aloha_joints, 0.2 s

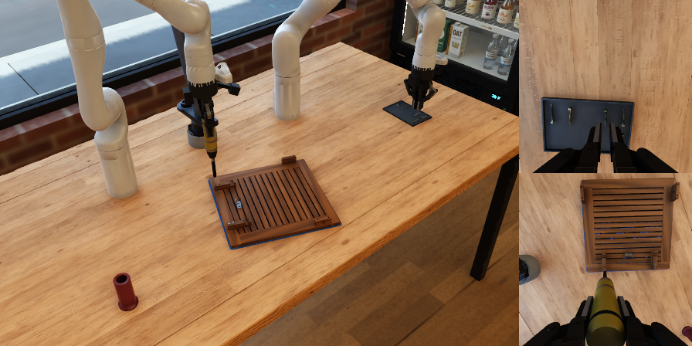R joints 35 2 -12 119 1 58 -162, 261 -124 996, 2 1 -100, 91 -42 2, 33. L joints -41 39 10 104 -13 38 -30, 371 665 814, 2 -1 -100, 100 -1 2, 11. Camera 1337 -752 1770, -64 47 -61, 62 79 -4
[-0.724, 0.686, 0.176, 1.809, -0.222, 0.664, -0.522, 0.13, 0.602, 0.034, -0.209, 2.078, 0.022, 1.008, -2.822, 0.38]

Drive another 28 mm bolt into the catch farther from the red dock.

[-0.718, 0.702, 0.178, 1.822, -0.229, 0.625, -0.530, 0.13, 0.602, 0.033, -0.208, 2.076, 0.021, 1.012, -2.821, 0.27]
